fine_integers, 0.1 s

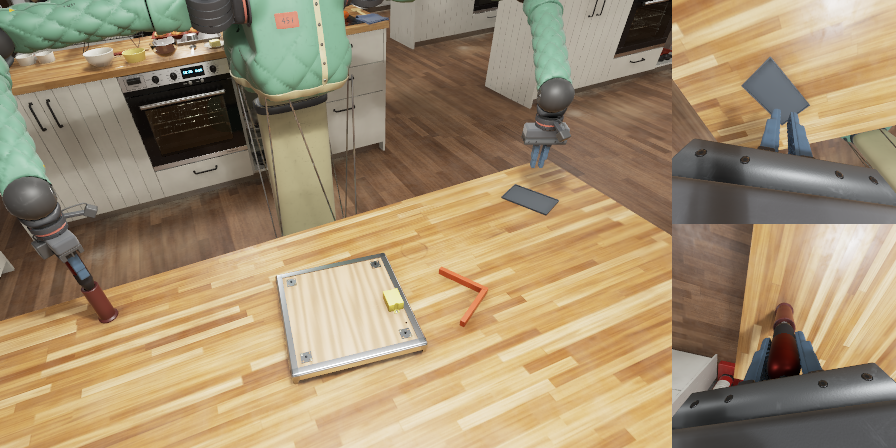R 526 -717 171, -1 0 -100, 87 50 0, 32. L 604 548 149, 0 1 -100, -49 -87 -1, 12. Base. Camera 1390 -357 821, -74 24 -63, 36 93 -7
52599,-71733,17094,-15742,-27126,19,3204,60446,54757,14882,-30289,7968,-29,1157,0,0,0

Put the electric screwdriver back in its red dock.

52658,-71717,17012,-15741,-27124,18,28,60455,54755,14875,-30307,7973,-36,1157,2,2,2
